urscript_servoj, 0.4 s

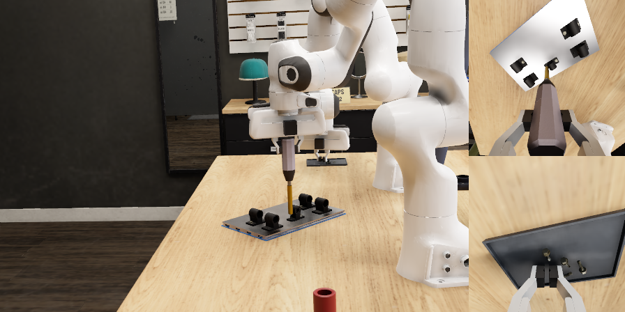R joints -32 22 -15 152 37 9 -161, 290 -682 21, 0 0 -100, -98 20 0, 5. L joints 67 -5 -21 143 -2 41 -28, 379 27 214, 0 -1 -100, -97 -24 0, 33. Camera 285 1830 600, 13 -97 -22, -99 -12 -5
servoj([-0.5614, 0.3842, -0.2531, 2.6444, 0.6521, 0.1553, -2.8131]) # right
rq_move(238) # right
servoj([1.1771, -0.0842, -0.3732, 2.5010, -0.0335, 0.7176, -0.4967]) # left
rq_move(151) # left

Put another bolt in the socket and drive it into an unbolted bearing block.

servoj([-0.5750, 0.3940, -0.2656, 2.6230, 0.6364, 0.1708, -2.8201]) # right
rq_move(230) # right
servoj([1.1767, -0.0834, -0.3729, 2.5014, -0.0329, 0.7161, -0.4970]) # left
rq_move(183) # left
